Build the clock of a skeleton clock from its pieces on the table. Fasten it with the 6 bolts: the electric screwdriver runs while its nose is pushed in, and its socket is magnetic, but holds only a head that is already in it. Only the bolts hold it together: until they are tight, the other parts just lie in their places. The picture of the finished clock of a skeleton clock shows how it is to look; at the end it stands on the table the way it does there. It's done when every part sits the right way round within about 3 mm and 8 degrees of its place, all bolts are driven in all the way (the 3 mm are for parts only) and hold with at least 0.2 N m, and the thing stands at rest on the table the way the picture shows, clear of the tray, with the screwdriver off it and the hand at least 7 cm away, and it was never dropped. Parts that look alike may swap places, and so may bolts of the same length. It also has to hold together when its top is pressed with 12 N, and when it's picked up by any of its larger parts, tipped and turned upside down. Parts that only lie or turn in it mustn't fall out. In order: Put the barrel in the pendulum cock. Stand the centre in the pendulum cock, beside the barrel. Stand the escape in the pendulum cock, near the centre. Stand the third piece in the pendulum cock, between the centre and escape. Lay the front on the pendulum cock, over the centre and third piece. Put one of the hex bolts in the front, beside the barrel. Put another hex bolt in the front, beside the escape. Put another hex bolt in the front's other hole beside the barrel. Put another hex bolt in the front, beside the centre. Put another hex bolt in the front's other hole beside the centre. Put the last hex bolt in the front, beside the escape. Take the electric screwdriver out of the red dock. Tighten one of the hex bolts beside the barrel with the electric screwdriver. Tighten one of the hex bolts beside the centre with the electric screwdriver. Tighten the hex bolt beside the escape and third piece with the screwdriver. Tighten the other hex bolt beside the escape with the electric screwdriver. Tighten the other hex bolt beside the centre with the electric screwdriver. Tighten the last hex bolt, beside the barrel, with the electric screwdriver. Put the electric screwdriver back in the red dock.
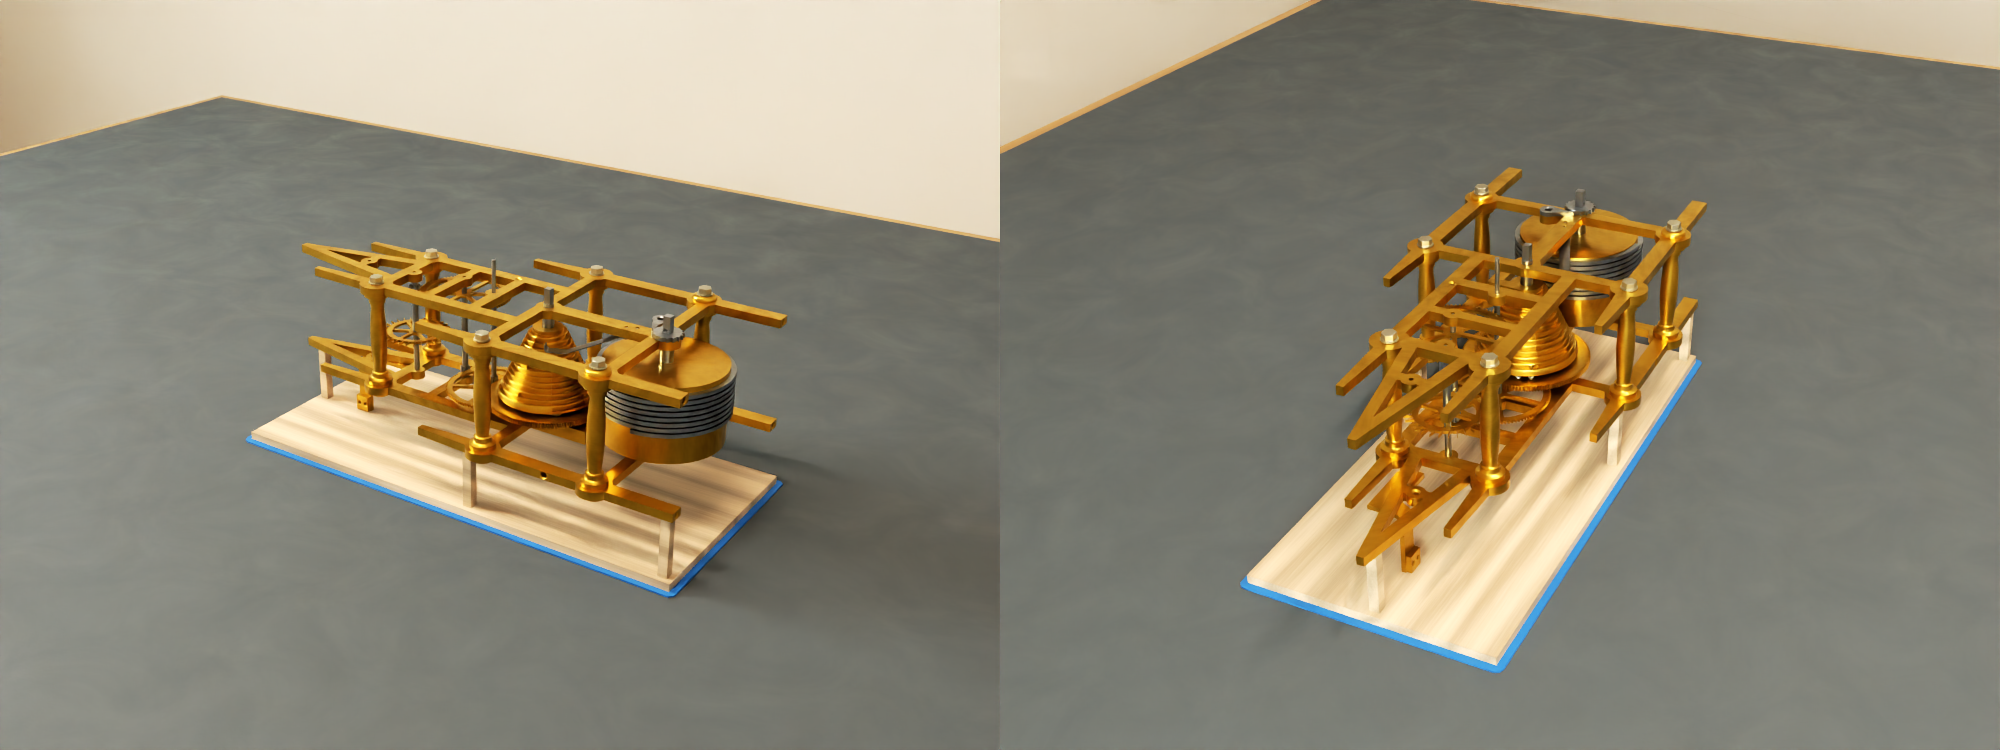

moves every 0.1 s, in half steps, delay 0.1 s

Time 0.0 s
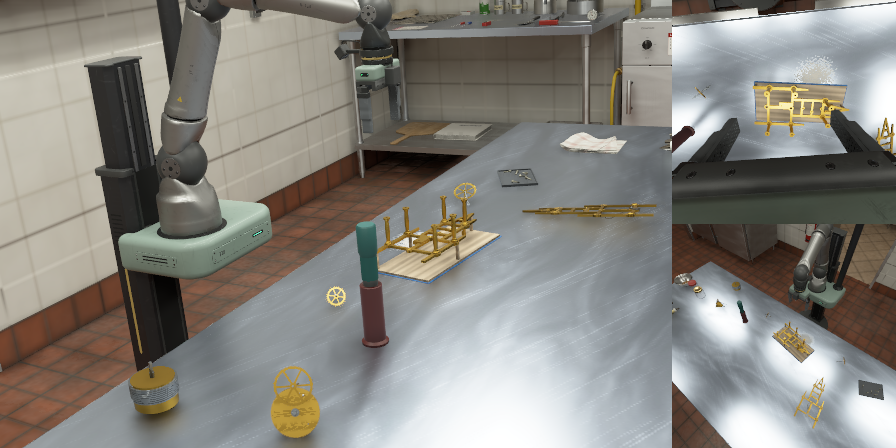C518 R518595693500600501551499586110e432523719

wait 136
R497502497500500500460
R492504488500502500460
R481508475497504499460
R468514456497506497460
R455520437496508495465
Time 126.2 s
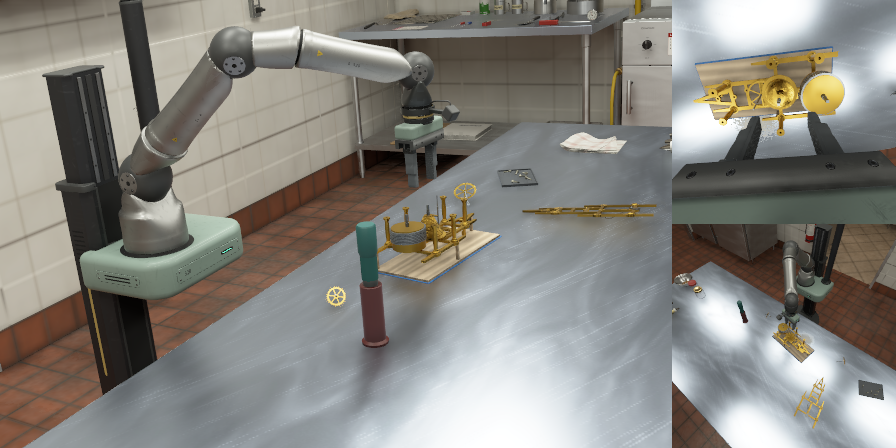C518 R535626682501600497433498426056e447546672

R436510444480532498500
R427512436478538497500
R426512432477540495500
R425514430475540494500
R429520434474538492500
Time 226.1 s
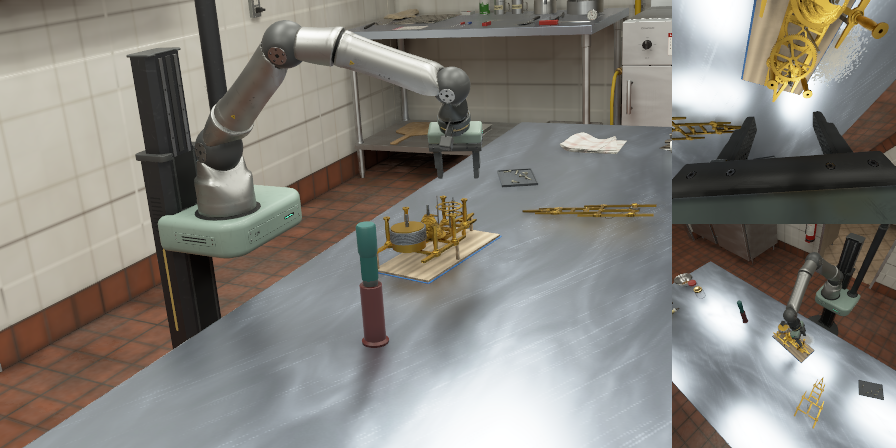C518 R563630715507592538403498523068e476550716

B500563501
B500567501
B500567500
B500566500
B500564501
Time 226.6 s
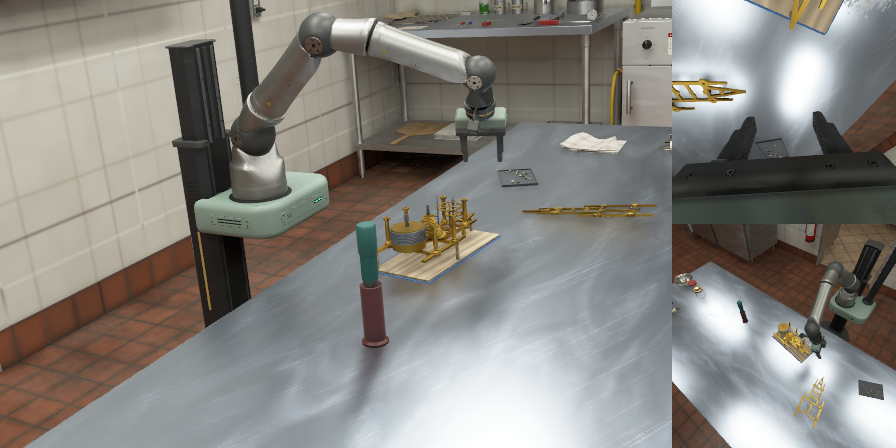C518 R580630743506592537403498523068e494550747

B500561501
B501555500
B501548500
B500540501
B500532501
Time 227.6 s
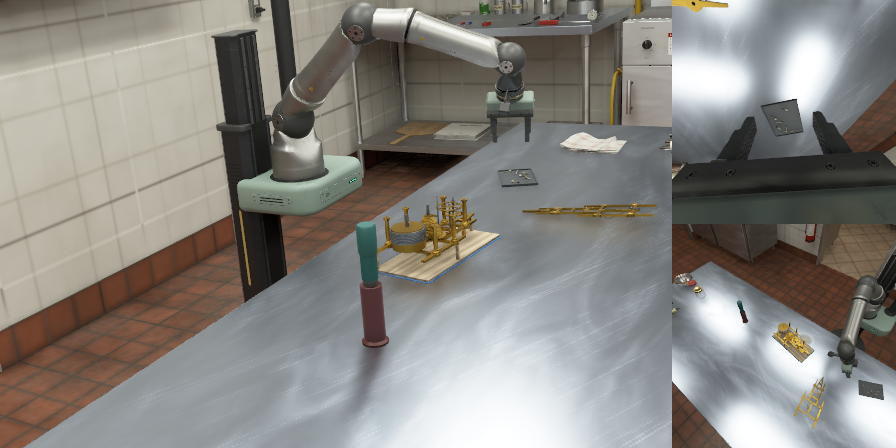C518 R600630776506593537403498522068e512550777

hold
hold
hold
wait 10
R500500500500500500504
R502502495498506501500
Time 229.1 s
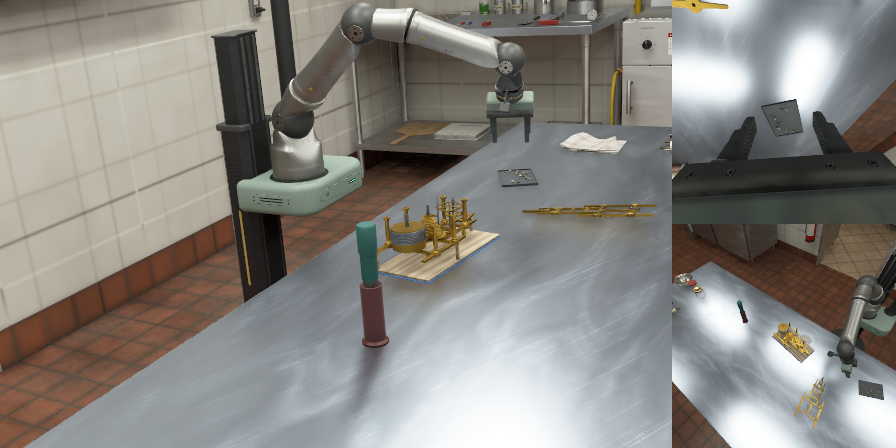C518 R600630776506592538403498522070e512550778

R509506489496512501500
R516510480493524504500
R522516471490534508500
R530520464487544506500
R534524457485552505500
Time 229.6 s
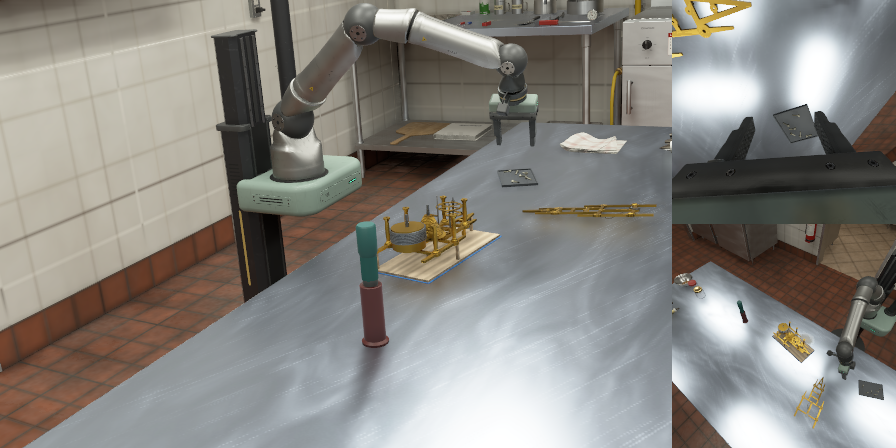C518 R604633771510595530410496543072e516551780

R537524454485556505500
R537524454486558503500
R537522454487558500500
R535520454489558498500
R536522456488558496500
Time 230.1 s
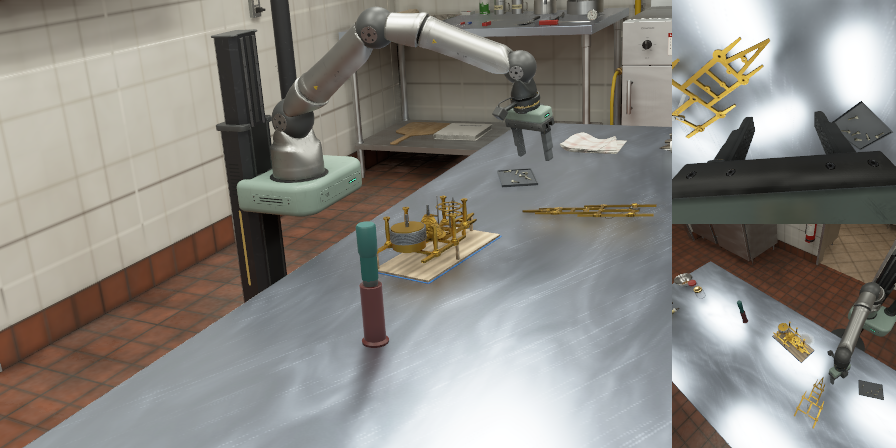C518 R615640757519598509450502586072e523555784

R536522456489558493500
R538522455490558491500
R537522454490556489500
R537522454491556486500
R535522454493554486500
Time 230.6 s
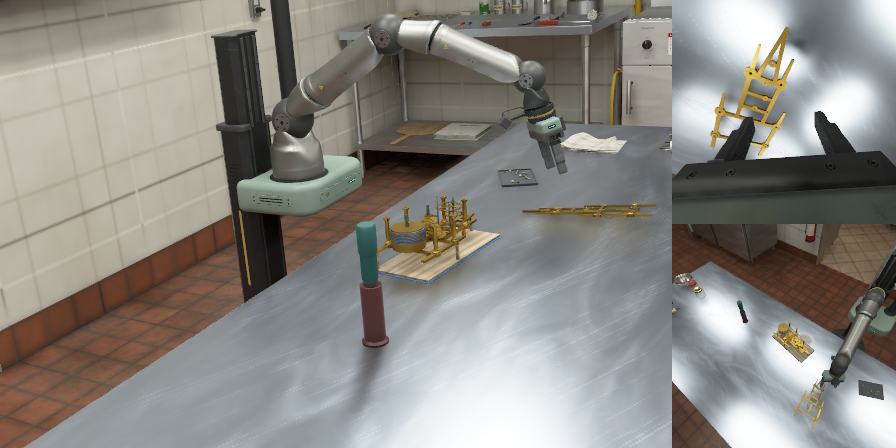C518 R624645746526596489497512599072e532561789

R533520459493548486500
R527514468495540485500
R518510479496528489500
R511506488498516494500
R504504494499508498500
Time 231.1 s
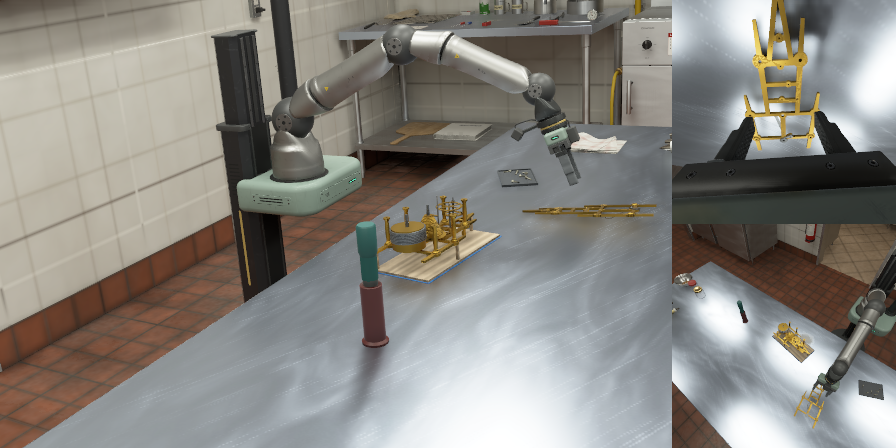C518 R632649737530592475536514592072e537567792

hold
hold
hold
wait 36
R501506497
R504516494
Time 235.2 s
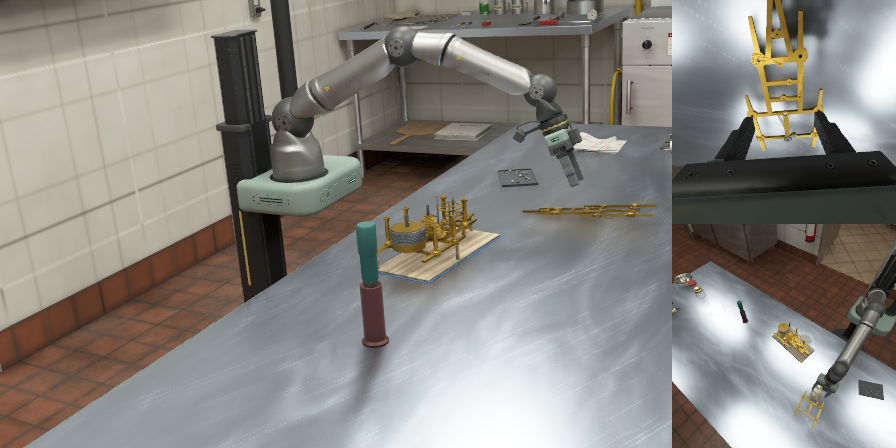C518 R632649736530592474537514592072e538568792

R511534490
R517550488
R521556487
R518550485
R513536489
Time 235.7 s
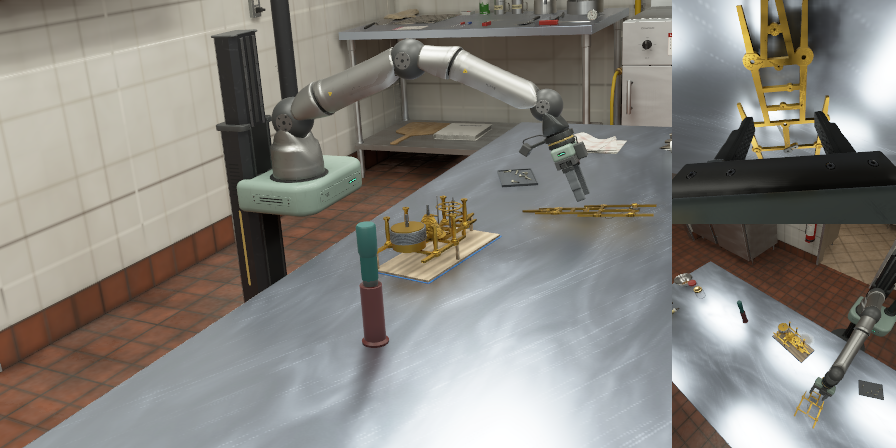C518 R636661734530592475537514592072e542580789

R508522493499500498500
R505512496
hold
R501502497
R501502497500500500460
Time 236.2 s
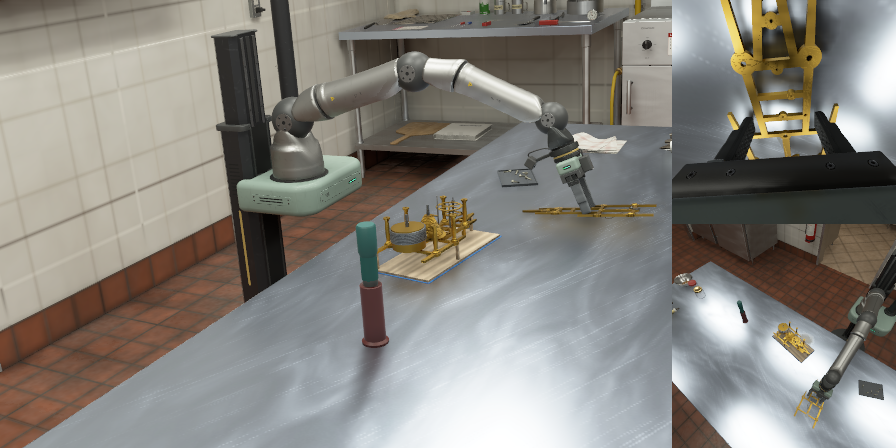C518 R637665732530592474537514592072e543583788

R500502500500500500460
R500500500500500500460
R500500500500500500490
R500500500500500500490
R500500500500500500490
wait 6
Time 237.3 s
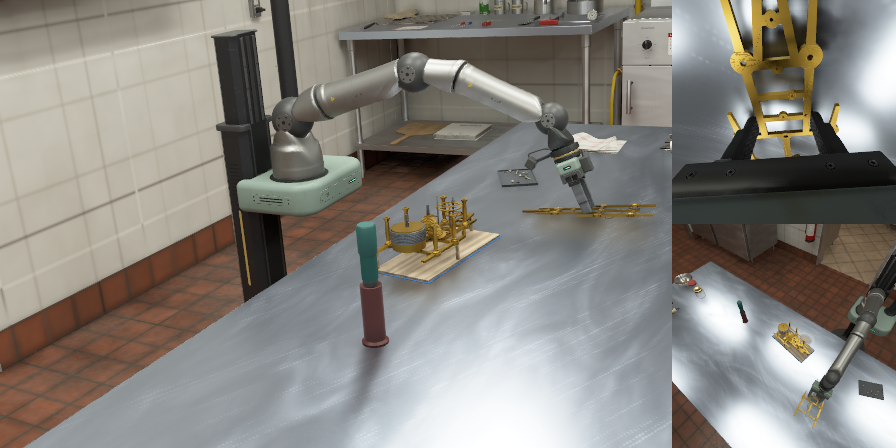C518 R637666732531592474537514592062e543584788

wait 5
R500498500
R501490502
R501480502
R502462499504500499500
R500448500510500499500
R497442499516500497500
R499440498516500497500
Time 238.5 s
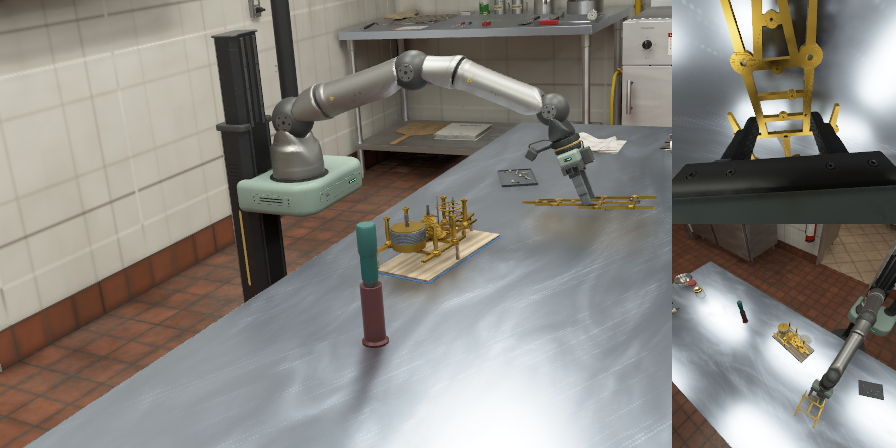C518 R637657732530593480537508593062e541581786

R499454498512500498500
R501472502508500499500
R502486499
R500494500502500499500
hold
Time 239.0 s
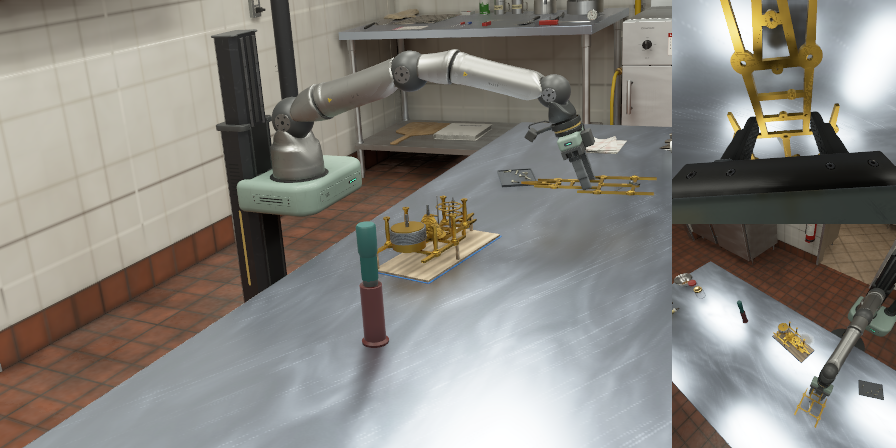C518 R637649732531594488537500593062e540582783

R500498500
hold
hold
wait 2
R500496500499500498500
hold
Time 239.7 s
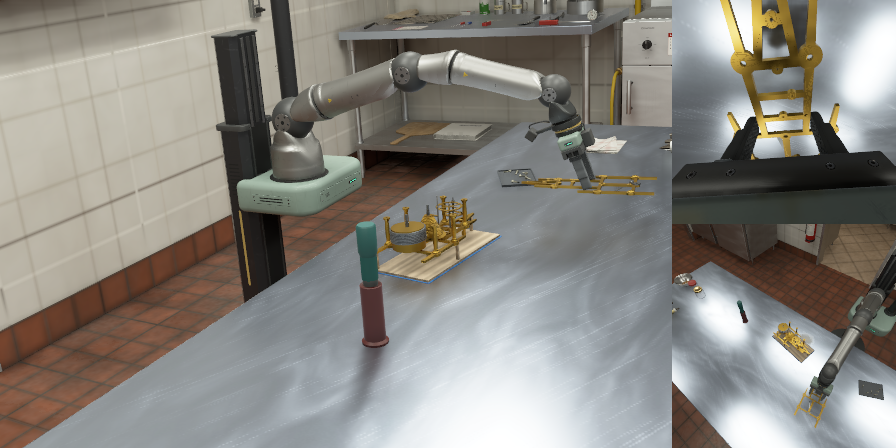C518 R637649732531594488537499593062e540582783

hold
hold
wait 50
R497496499500502500500
R490494497500506500500
R480490492500510500500
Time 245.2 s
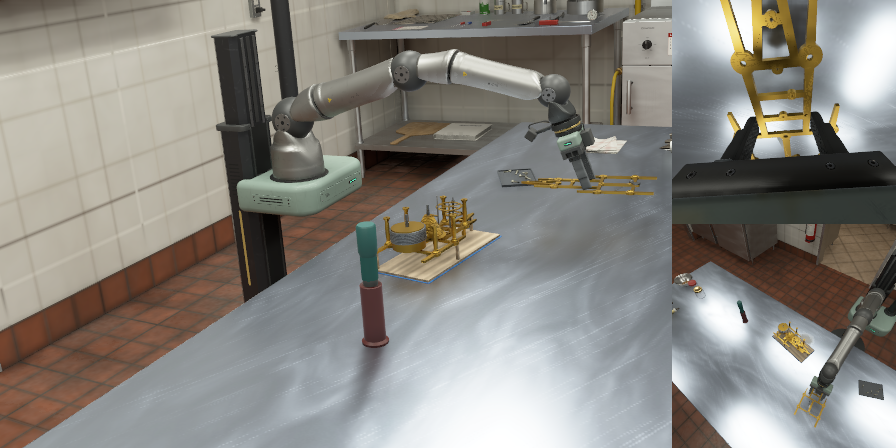C518 R636649731531594487540499592062e539581783

R463484483499520498500
R447480474500530500500
R432472468500540500500
R422470463500544500500
R417468463500546500500
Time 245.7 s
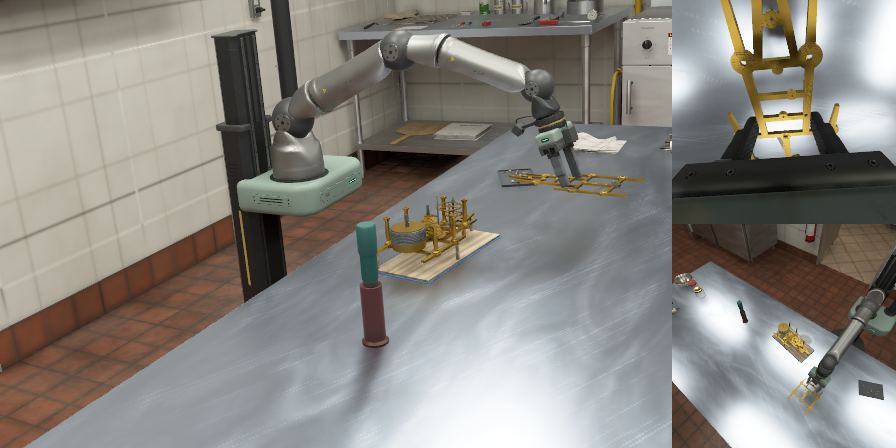C518 R619643723526594477568499573062e533565786

R417468461500548500500
R418468465500546500500
R418466465498546501500
R419468460498548501500
R419472460501546502500
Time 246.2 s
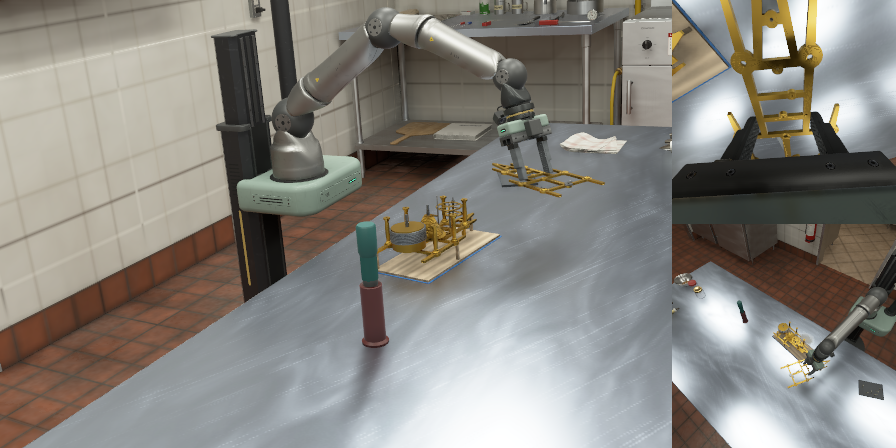C518 R599635713514594469592499539062e526554791

R417474463501546502500
R418476465500546500500
R418478465500546500500
R416480463498548501500
R416482465498548501500
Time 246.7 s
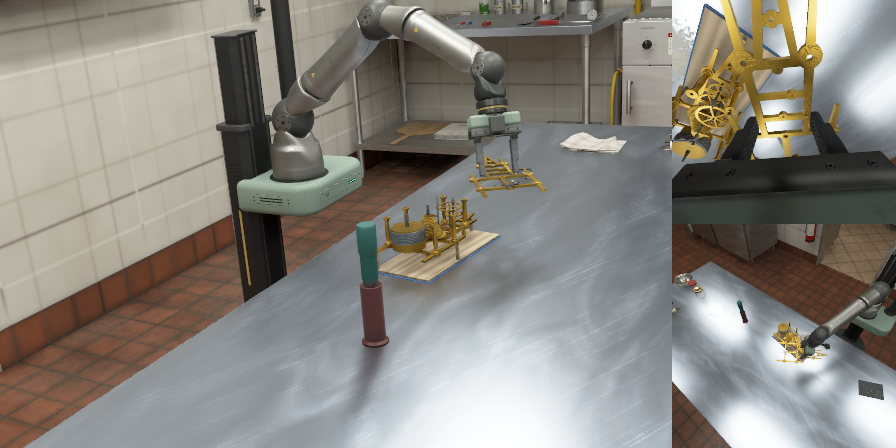C518 R575630703499594467600499495062e523549792

R417486467500546500500
R415492468500546500500
R415494468498546501500
R419494468498546501500
R424498469500544500500
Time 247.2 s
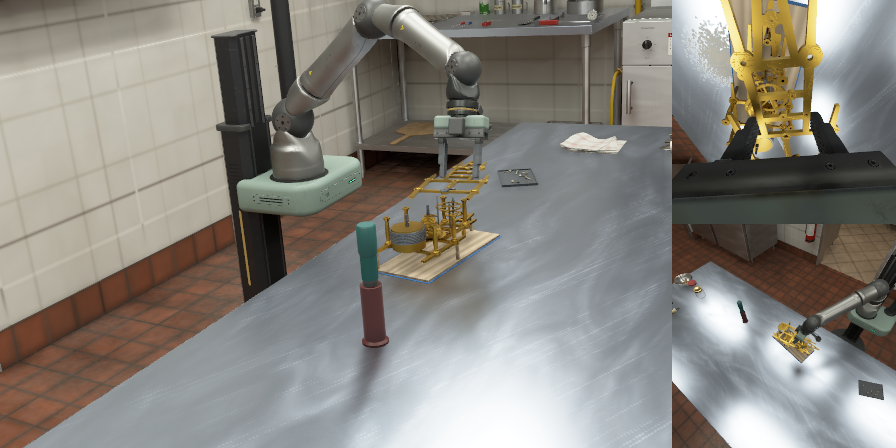C518 R550628693484594471586499448062e520549789

R440510474500534500500
R460520482500522500500
R480524492501512502500
R493520498
hold
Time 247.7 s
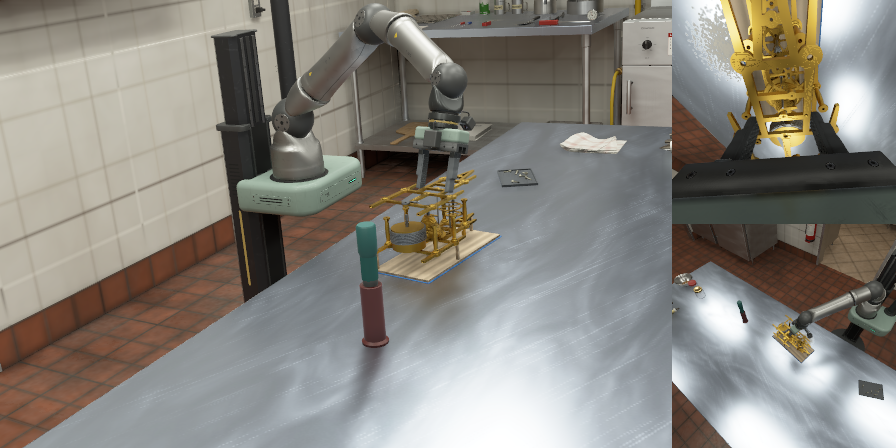C518 R543633690479594475577500436062e521552785

R500500500
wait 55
R500498500
R500502500
R500504500
R500502500
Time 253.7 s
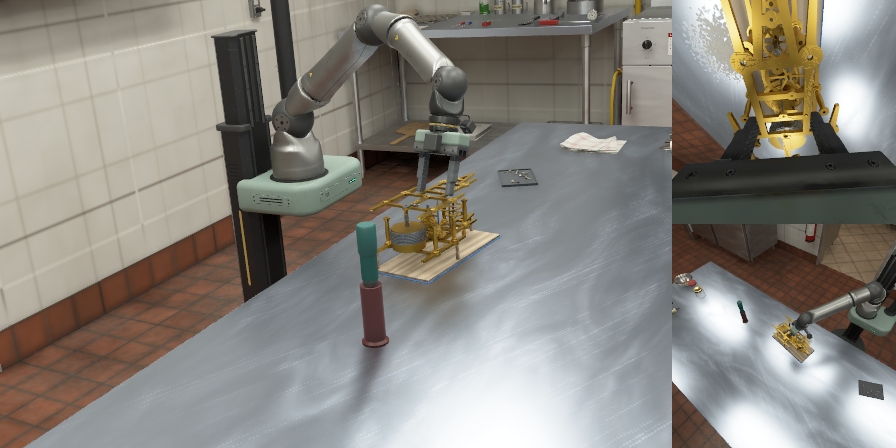C518 R543634690479594474577500436062e521552785

R500500500
R498500501
R498502501
hold
R501502502
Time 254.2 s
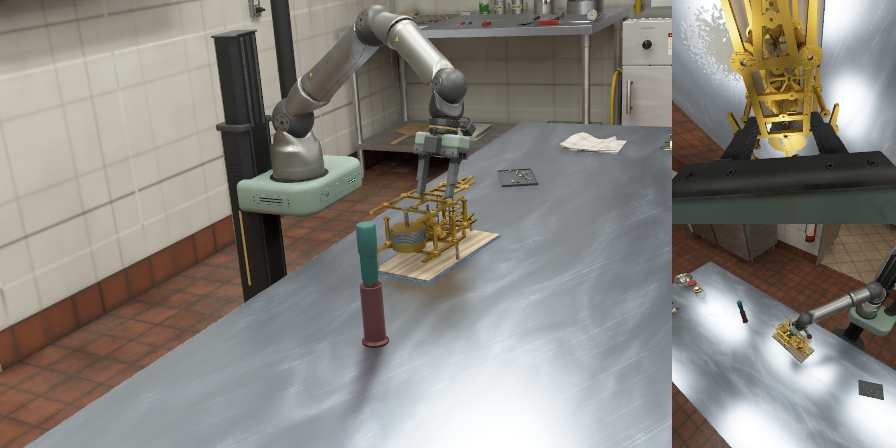C518 R543635690479594474577500436062e521553785

R500502500500502500500
R500502500
R500500500501500497500
R500500500503500497500
hold
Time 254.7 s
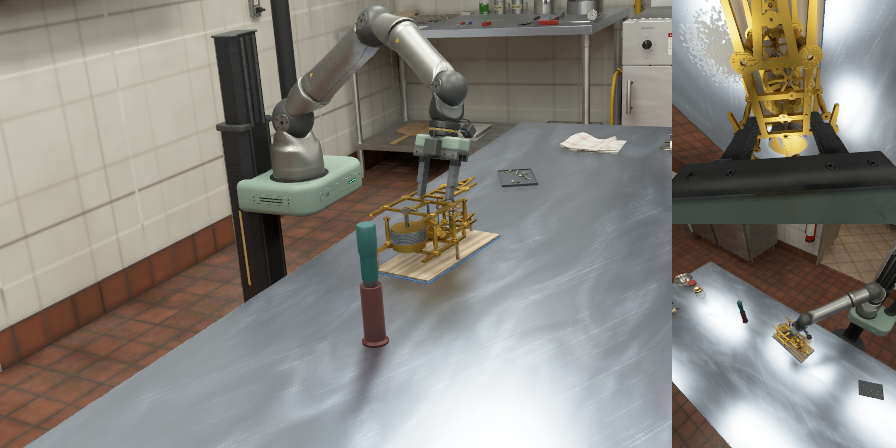C518 R543636690481595476576499436062e521553784

R498500501502500499500
hold
R500498500501500497500
hold
hold
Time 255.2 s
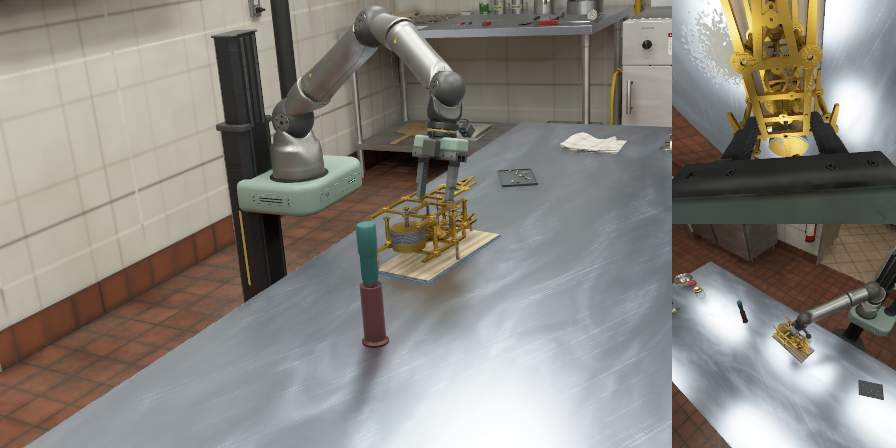C518 R543637690482596477576499435062e520553783

hold
hold
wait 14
R500498500501498502500
R500498500499496503500
R500498500496496501500
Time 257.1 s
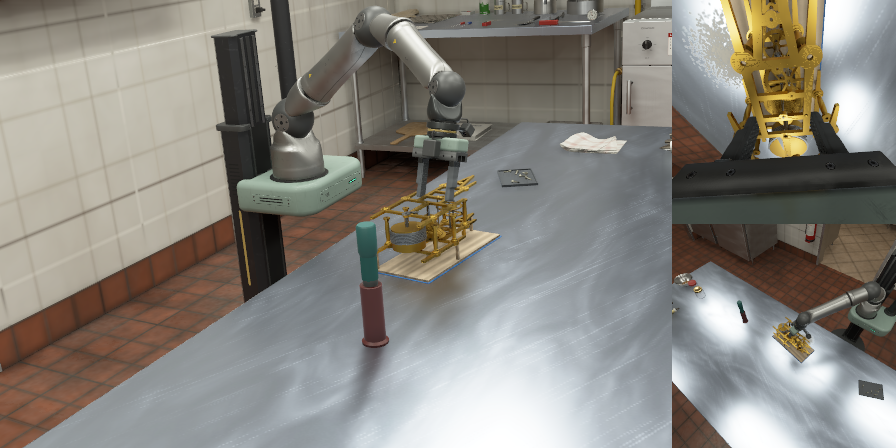C518 R543637690482596477577500437062e520553783

R500498500496496501500
hold
R498500501499500503500
hold
R500500500497500503500
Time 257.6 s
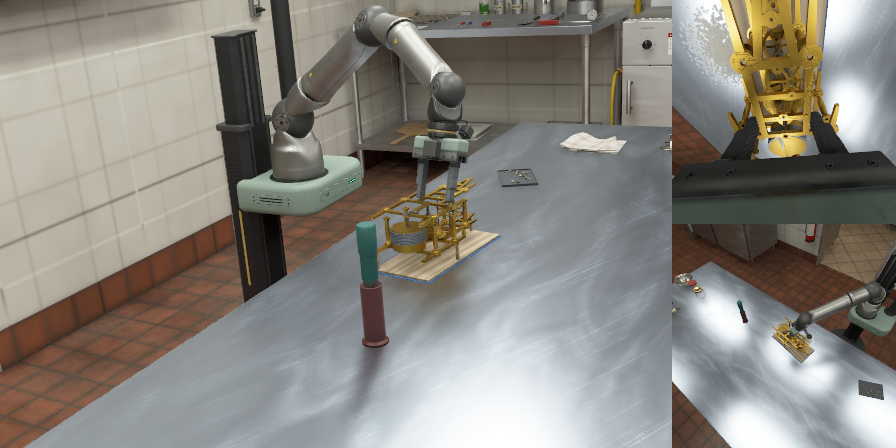C518 R542637690481595475578500438062e521553784

R500500500
R501502502
R500500500498500501500
R503500501496500501500
hold
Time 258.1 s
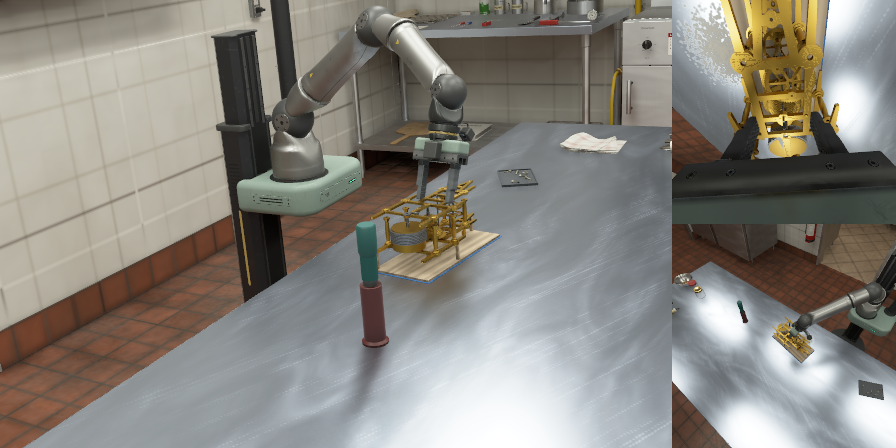C518 R543638690479594473578499438062e522553785

R500498500
hold
hold
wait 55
R501498502499500503500
hold
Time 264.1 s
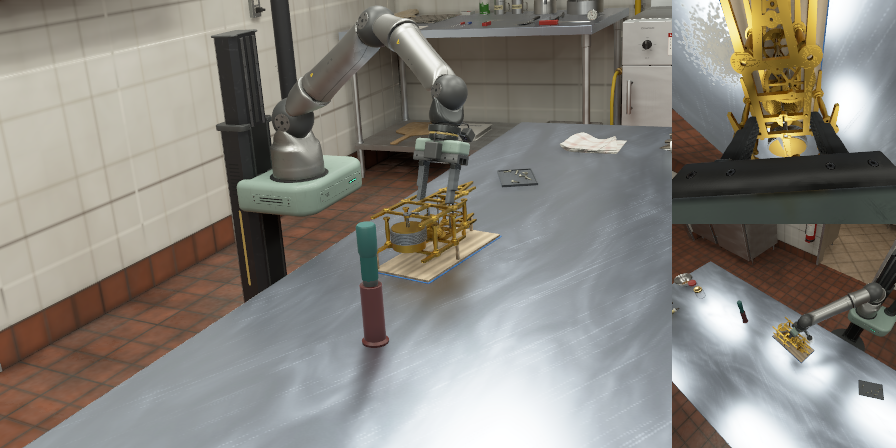C518 R543638690479594473578499438062e522553785

R500498500
R499498498498500501500
R500500500496500501500
R500500500497500503500
R500498500497500503500
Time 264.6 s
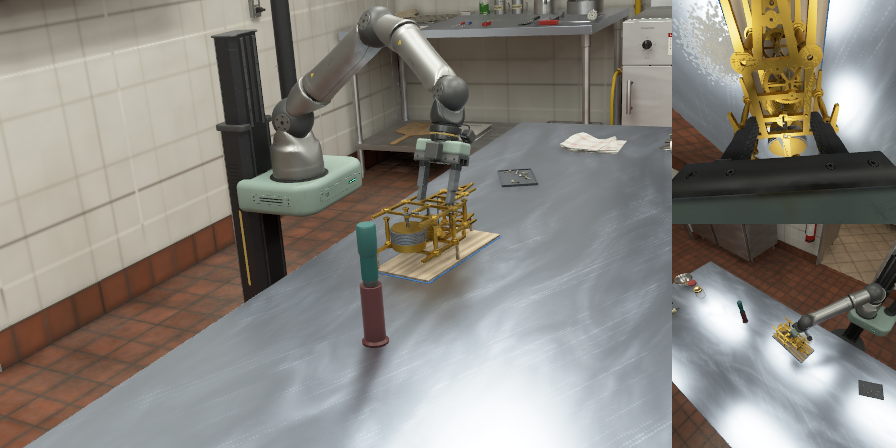C518 R543639690478593471578499438062e523554786

R502498499
R501498502498500501500
hold
R502498499
R502498499
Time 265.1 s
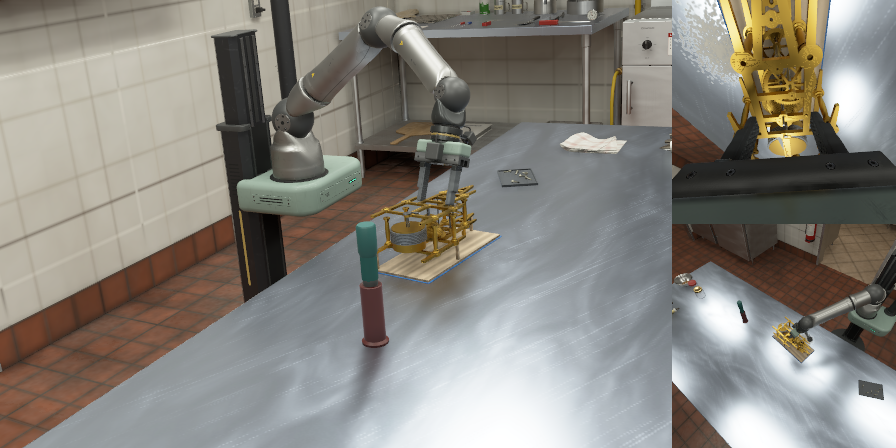C518 R543639690477593470578499437062e524554786

R500498500499500503500
hold
hold
hold
hold
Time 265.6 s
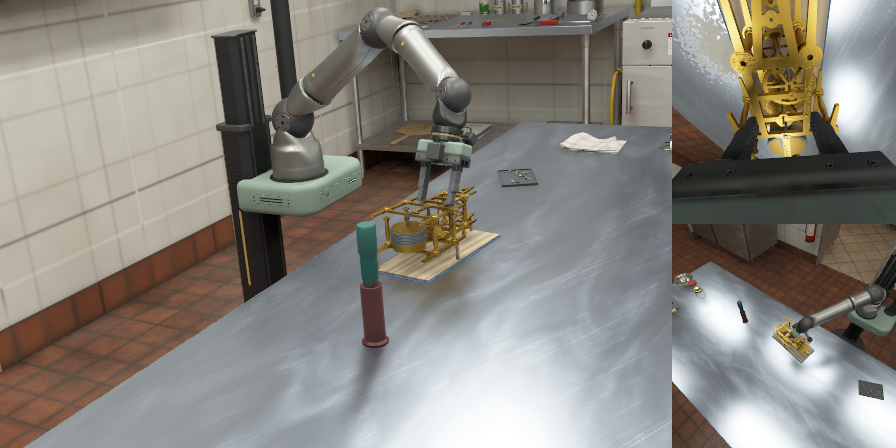C518 R543639690476592470578500437062e524554786

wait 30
R501498502498502501500
hold
R501500502498500501500
hold
hold
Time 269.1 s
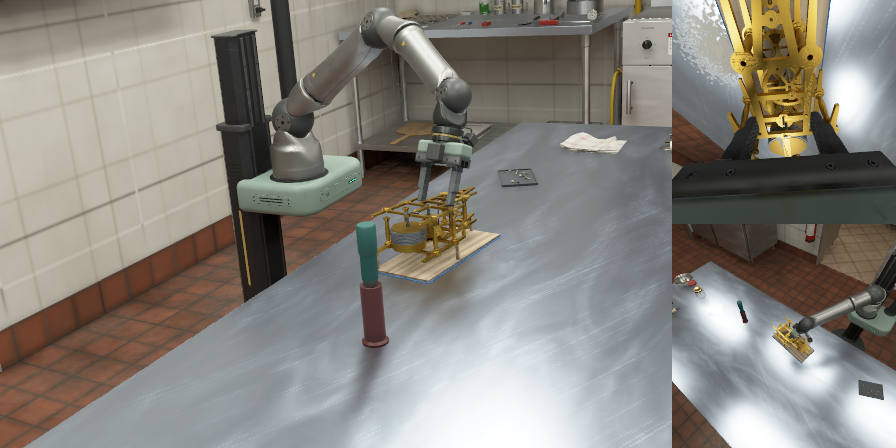C518 R543640690476592469578499437062e525554787

hold
R500498500
hold
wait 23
R500498500
R500498500498498501500
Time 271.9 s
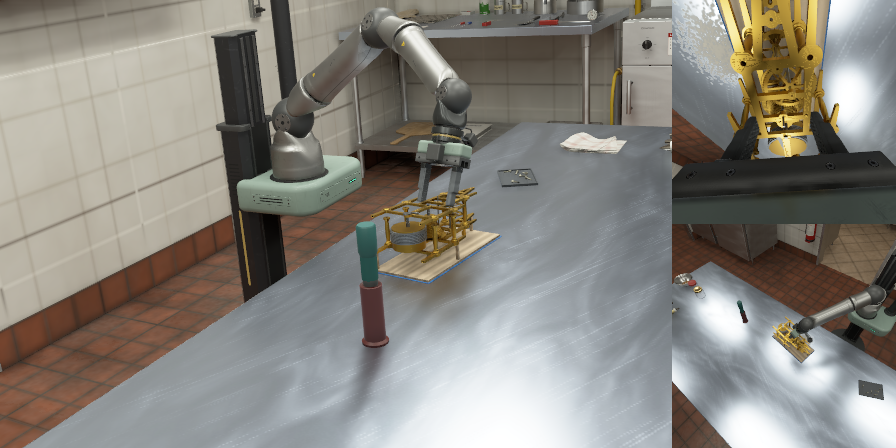C518 R543640690476592469578499437062e525554787

hold
R503498501
hold
hold
hold
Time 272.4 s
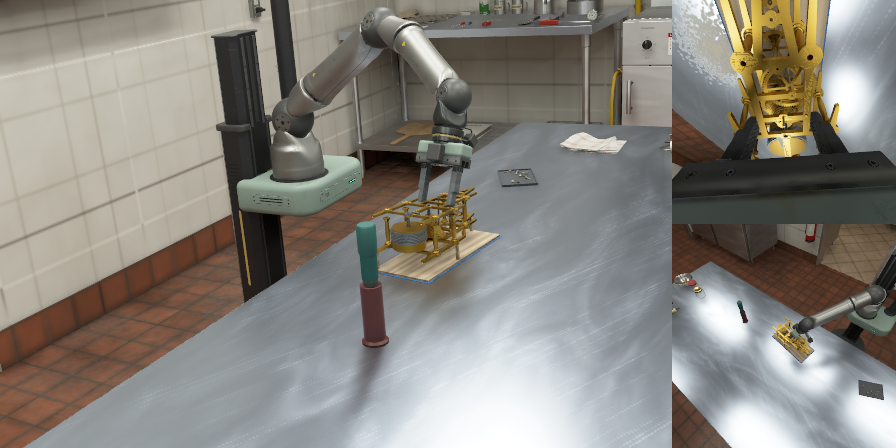C518 R543640690476592468578499438062e525554787

hold
hold
hold
R500496500
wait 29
R498498501
hold
hold
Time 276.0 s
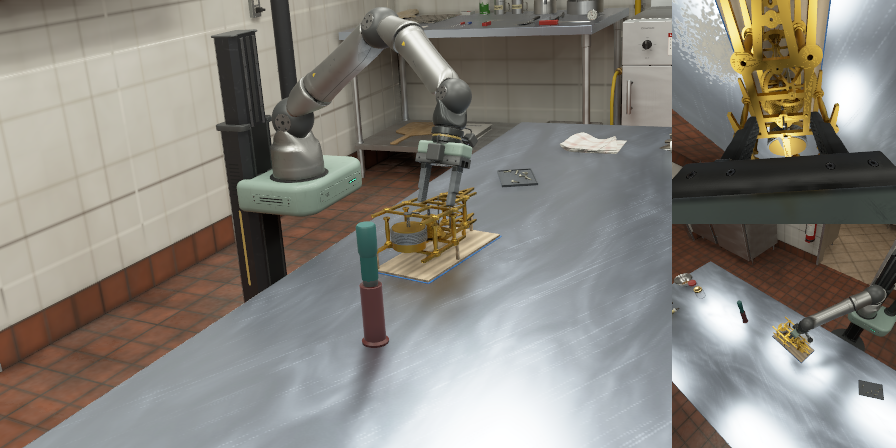C518 R543640690476592468578499438062e525554787

R501498502
R501498502499500503500
R500498500
hold
hold
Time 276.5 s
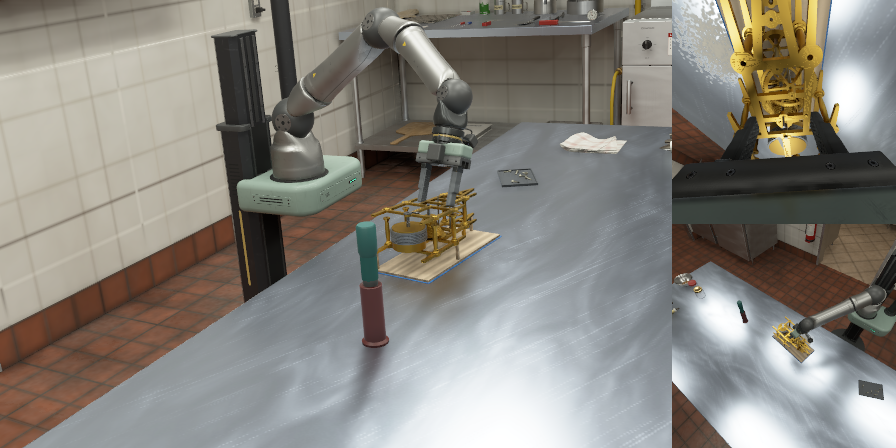C518 R543640690475591468578500437062e525555787

hold
hold
hold
hold
hold
hold
hold
hold
hold
hold
hold
hold
R500498500
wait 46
R498500501
hold
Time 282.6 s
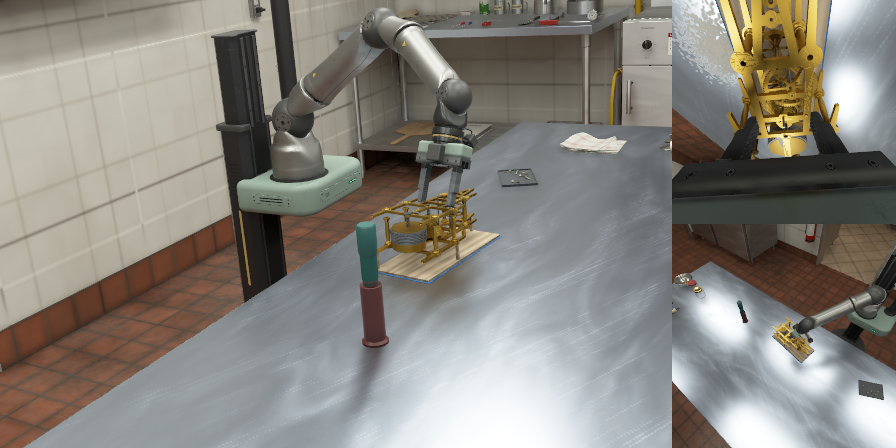C518 R543640690475592468578499437062e525555787

hold
hold
R498498501
hold
hold
R498500501500502500500
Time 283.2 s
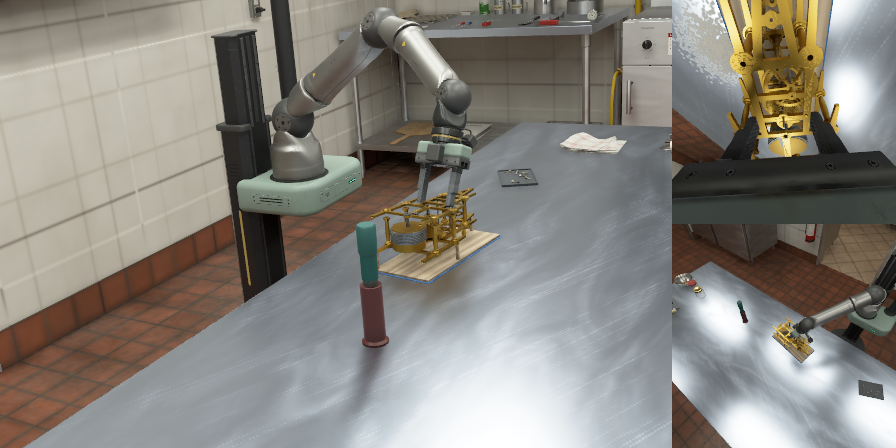C518 R542640690475591468578499438062e525554787

hold
R500500500500500500500
hold
hold
R499500503500502500500
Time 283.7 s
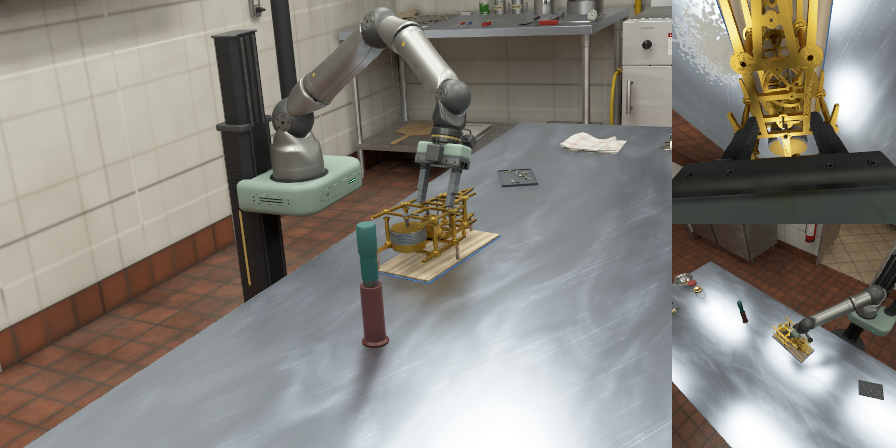C518 R542640690476592469578499437062e525554787

hold
hold
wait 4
R498498501500500500500
R500498500
R500498500500498500500
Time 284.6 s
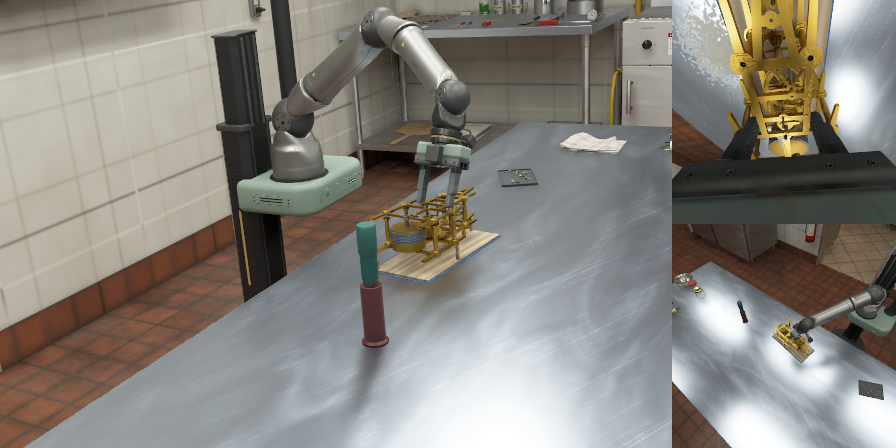C518 R542641690476592469578499437062e524554787

hold
R499496498
R501496497500500500500
hold
hold
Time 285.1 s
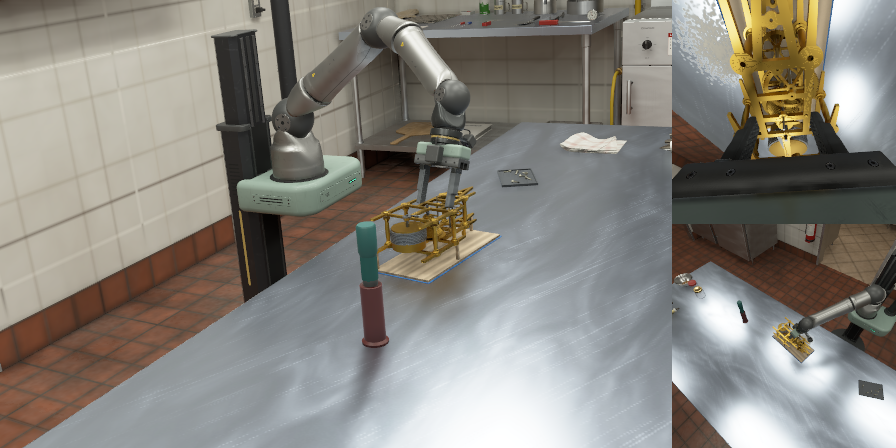C518 R542640690476592470578499438062e524554786

hold
hold
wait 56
R500498500500498500500
hold
R500500500500500500500
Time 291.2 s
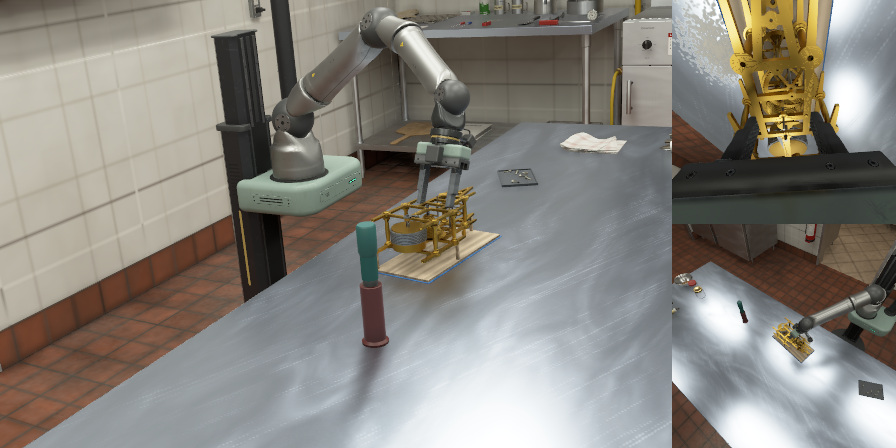C518 R542641690477592470579499438062e524554786

hold
R500500500502500499500
hold
R500500500
R501500502500500500500
